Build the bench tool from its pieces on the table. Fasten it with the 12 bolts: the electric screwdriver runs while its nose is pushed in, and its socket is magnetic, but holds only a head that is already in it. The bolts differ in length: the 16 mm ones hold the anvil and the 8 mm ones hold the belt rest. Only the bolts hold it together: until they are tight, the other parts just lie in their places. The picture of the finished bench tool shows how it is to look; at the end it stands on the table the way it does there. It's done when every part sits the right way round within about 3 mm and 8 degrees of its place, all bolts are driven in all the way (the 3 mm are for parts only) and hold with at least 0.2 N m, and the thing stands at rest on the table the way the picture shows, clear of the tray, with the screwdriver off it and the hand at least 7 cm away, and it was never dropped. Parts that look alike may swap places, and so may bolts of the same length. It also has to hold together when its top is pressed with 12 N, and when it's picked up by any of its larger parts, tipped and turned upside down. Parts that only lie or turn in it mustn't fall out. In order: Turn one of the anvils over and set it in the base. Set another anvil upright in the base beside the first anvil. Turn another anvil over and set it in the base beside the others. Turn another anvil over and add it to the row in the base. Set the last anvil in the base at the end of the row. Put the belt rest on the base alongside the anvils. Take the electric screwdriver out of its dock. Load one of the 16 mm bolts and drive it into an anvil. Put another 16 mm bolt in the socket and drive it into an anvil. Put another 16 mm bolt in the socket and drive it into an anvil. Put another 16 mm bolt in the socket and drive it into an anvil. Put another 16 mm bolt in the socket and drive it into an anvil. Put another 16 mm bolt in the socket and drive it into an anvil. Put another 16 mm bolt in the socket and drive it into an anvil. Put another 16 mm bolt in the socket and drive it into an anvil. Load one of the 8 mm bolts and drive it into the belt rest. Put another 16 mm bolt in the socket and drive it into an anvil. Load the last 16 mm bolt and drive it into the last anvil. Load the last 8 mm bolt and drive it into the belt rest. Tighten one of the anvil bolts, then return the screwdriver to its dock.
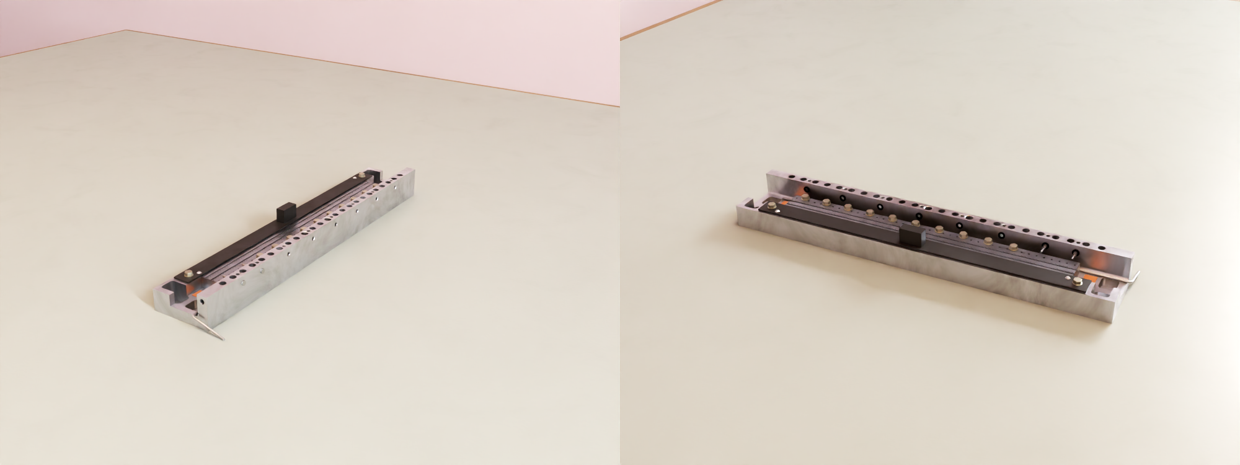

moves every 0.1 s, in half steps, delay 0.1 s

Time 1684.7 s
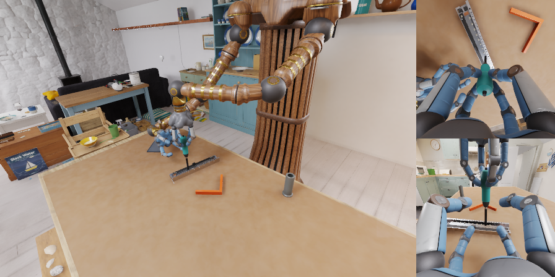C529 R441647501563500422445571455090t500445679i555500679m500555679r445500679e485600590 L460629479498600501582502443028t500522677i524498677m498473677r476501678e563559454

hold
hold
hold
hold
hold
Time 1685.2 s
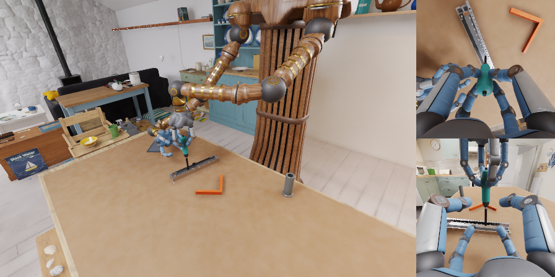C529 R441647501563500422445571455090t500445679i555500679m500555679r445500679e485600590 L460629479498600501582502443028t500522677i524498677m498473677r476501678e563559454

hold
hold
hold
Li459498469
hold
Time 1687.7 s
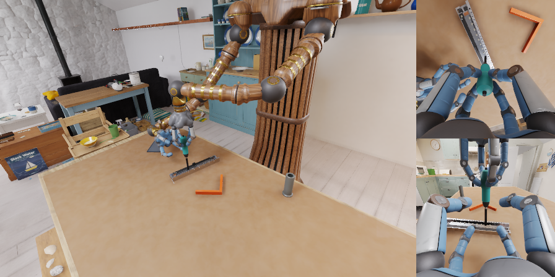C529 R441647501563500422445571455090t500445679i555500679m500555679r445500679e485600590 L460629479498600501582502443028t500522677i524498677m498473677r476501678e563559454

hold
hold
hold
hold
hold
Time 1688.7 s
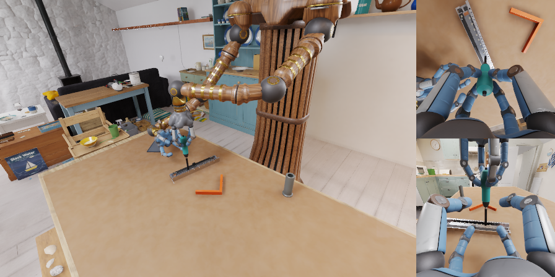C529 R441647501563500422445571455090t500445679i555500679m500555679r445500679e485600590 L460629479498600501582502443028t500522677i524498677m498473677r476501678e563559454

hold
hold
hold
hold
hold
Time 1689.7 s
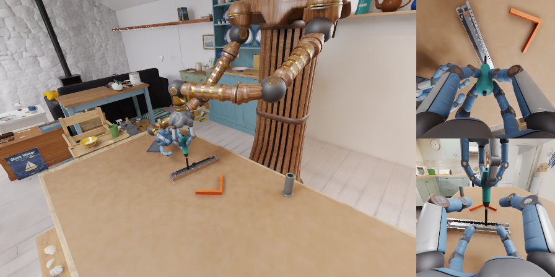C529 R441645503563500422445571456090t500445679i555500679m500555679r445500679e486601591 L460628479499600501582502443028t500522677i524498677m498473678r476501678e563559454

R514454538 L502458500
R515448544 L504444501
R515450544 L510428498
R514458538 L519416494e500464482
R510468529 L542428485
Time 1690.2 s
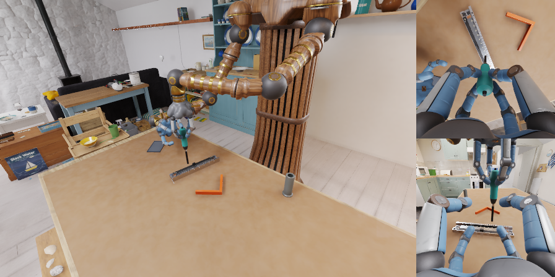C529 R444634512563501422444571456090t500445679i555500679m500555679r445500679e497610598 L460616479498600501582502443028t500522677i524498677m498473678r476501678e563554452

R508476519 L566450474
R508486510 L584470464e561508450
L594478460e571490440
R502496502 L596484459e575482441
L594484462e575468441
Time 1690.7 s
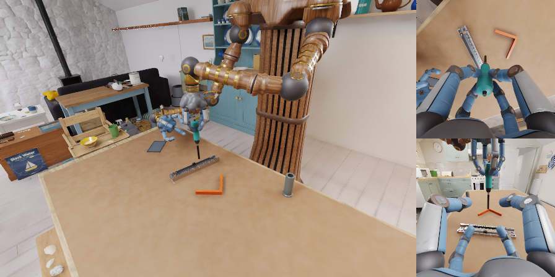C529 R445629517563500422445571456090t500445679i555500679m500555679r445500679e501612600 L478604471498600501582502443028t500522677i524498677m498473678r476501678e578552439

L593484464e577468447
L592482462e578472453
L594482462e580462454
Re493494504 L594484462e584468462
L594482460
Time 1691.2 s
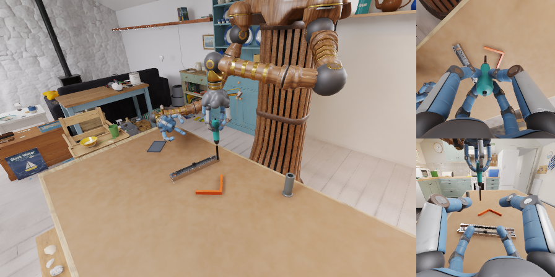C529 R445629517563500422445571455090t500445679i555500679m500555679r445500679e500612600 L505600460498600500582502443028t500522677i524498677m498473678r476501678e601544424

L596480459
L596480459e591466475
L594482462e593448474
L594484462
L594484462500500498500
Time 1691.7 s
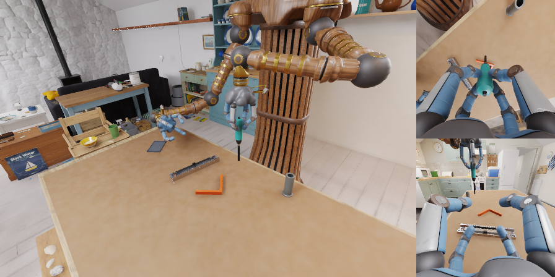C529 R445629517563500422445571455090t500445679i555500679m500555679r445500679e500612600 L530595449498600501582502443028t500522677i524498677m498473678r476501678e628537417

L594482462e594488500
L595482464t500473482
L595486464
L593492464e594494517
L593494464
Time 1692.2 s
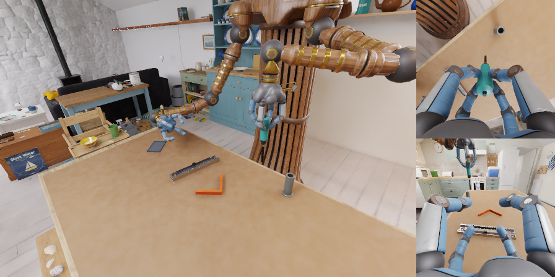C529 R445629517563500422445571455090t500445679i555500679m500555679r445500679e500612600 L556592439498600500582502443028t500522677i524498677m498473678r476501678e656535418

L593496464
L585500466i459498470
L577502469r543497468e571496528
L562508477m503543469
L545512482
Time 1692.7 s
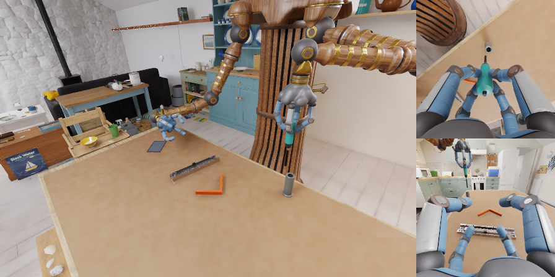C529 R445629517563500422445571455090t500445679i555500679m500555679r445500679e500611600 L579592429498600501582502443028t500522677i524498677m498473678r476501678e682535426

L525516491m502542470
L508520498r543498468
L498514502
hold
L501496504m502542469
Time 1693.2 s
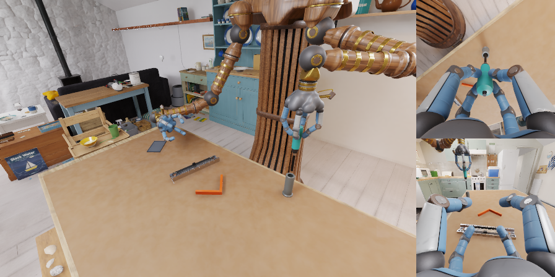C529 R445629517563500422445571455090t500445679i555500679m500555679r445500679e500612600 L584597427498600501582502443028t500522677i524499677m498473678r476501678e689538430

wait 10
Li459497470
hold
hold
Lm501542470
hold
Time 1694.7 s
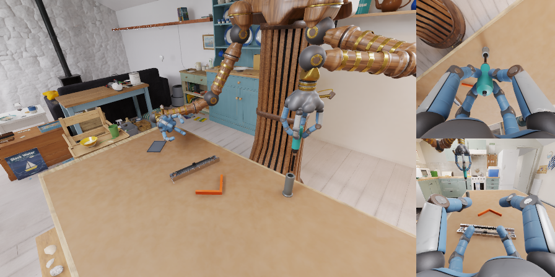C529 R445629517563500422445571455090t500445679i555500679m500555679r445500679e500612600 L584597427499600500582501443028t500522677i524498677m498473678r476501678e689538430

hold
hold
hold
hold
hold
hold
hold
hold
hold
hold
Lt501473483
hold
Lm502542469
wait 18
L501506504
L503522503
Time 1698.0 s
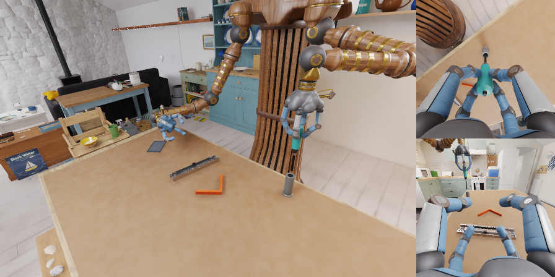C529 R445629517563500422445571455090t500445679i555500679m500555679r445500679e500612600 L584597427499600500582501443028t500522677i524498677m498473678r476501678e689538430

L503540503t501473483
L503554503t501473483e502526510
L503562503t501473483
L503566503
L498564502t501473483m502543469
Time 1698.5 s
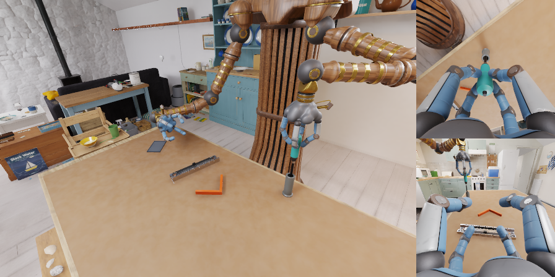C529 R445629517563500422445571455090t500445679i555500679m500555679r445500679e499610600 L584610427499600501582501443028t500522678i524498677m498473678r476501678e689544433

L498556502
L497548505498500502500
L499538504
L501524504
L500514502
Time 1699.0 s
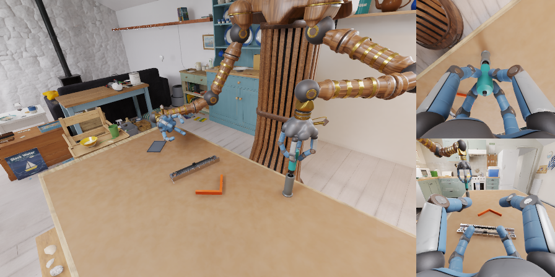C529 R445629517563500422445571455090t500445679i555500679m500555679r445500679e499611600 L584626427498600500582502443028t500522678i524498677m498474678r476501678e689552436

L502510502e495500495
L501508504
L501506504
L500506502
L500504502
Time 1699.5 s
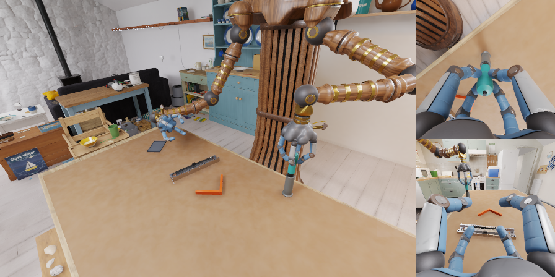C529 R445629517563500422445571455090t500445679i555500679m500555679r445500679e500612600 L584630427498600500582502443028t500522678i524498677m498474678r476501678e689554436

hold
hold
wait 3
L502498502t500478487i465498477m502536477r536498476
Lt500491496i486499493m501515493r515499493
L501498504t500501500i500500501m500500501r500500501
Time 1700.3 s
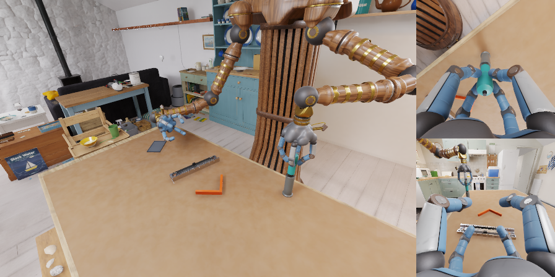C529 R445629517563500422445571455090t500445679i555500679m500555679r445500679e500611600 L584631427498600500582502443029t500522678i524498678m498474678r476501678e689554437

Li501500500m500499500r499500500
Lt500501499i501500499m500499499r499500499
Lt500501499i501500499m500499499r499500499
Lt500506499i504500499m500496499r495500499
Lt500508500i506501500m501494500r494499500
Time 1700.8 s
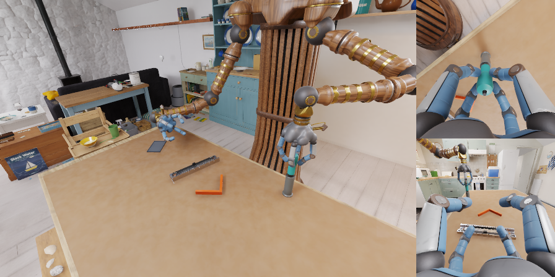C529 R445629517563500422445571455090t500445679i555500679m500555679r445500679e500611600 L584631427498600500582502443035t500525678i527499678m498470678r473501679e689554437

Lt500506501i505501501m502495501
Lm502499501r498499500
Lt500504501i505501501m501498501r496500500
Lt500509500i509500500m501492500r491500500
Lt500512500i512500500m500490500r488500500
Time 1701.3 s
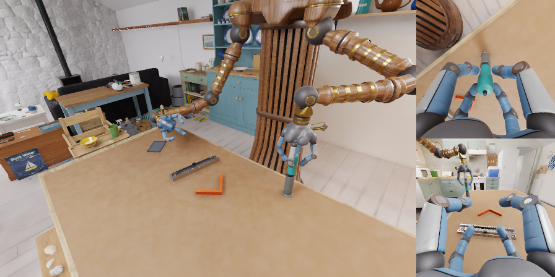C529 R445629517563500422445571455090t500445679i555500679m500555679r445500679e500611600 L584631427498600500582502443049t500534679i534500679m500465679r466500678e689554437

Li509500500
hold
Lm500498500
hold
L500490502
L500480502t500501500i501500500m500498500r499500500
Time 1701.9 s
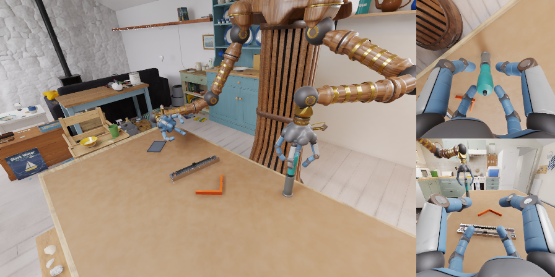C529 R445629517563500422445571455090t500445679i555500679m500555679r445500679e500611600 L584631427498600500582502443069t500545679i545500679m500456679r455500678e689554436

L500466502
L500452502t500502500i503500500m500498500r498500500
L500436502
L499424504t500503500i503500500m500498500r497500500
L499424504
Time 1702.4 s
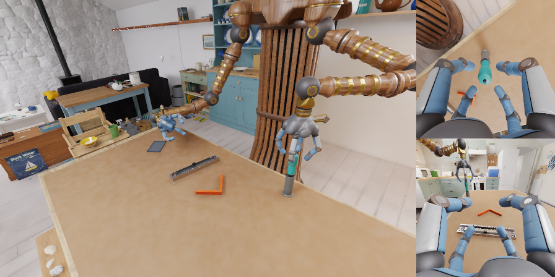C529 R445629517563500422445571455090t500445679i555500679m500555679r445500679e500611600 L584620427498600500582502443073t500547679i547500679m500453679r454500678e690549435

L500428502t500502500i502500500m500498500
L502436502m500498500
L500446502r499500500e491468486
L500460502
L498472502
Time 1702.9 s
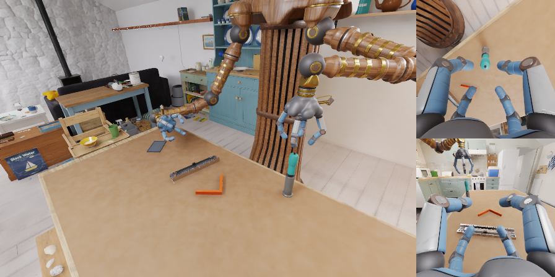C529 R445629517563500422445571455090t500445679i555500679m500555679r445500679e500612600 L584602427498600500582502443079t500549679i549500679m500451679r451500678e689540431

L500482502
hold
hold
hold
hold
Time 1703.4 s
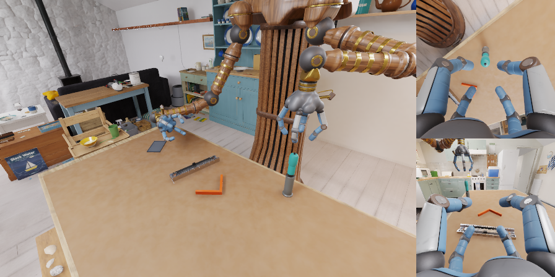C529 R445629517563500422445571455090t500445679i555500679m500555679r445500679e500612600 L584598427498600500582502443079t500549679i549500679m500451679r451500678e689538431

hold
hold
hold
hold
hold
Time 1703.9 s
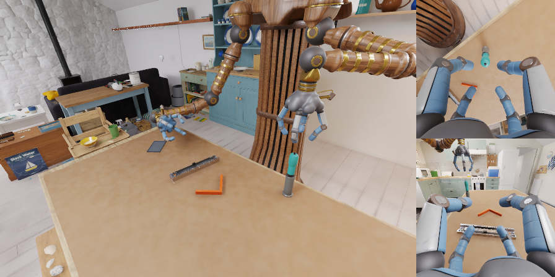C529 R445629517563500422445571455090t500445679i555500679m500555679r445500679e500612600 L584598427498600500582502443079t500549679i549500679m500451679r451500678e689538431

done
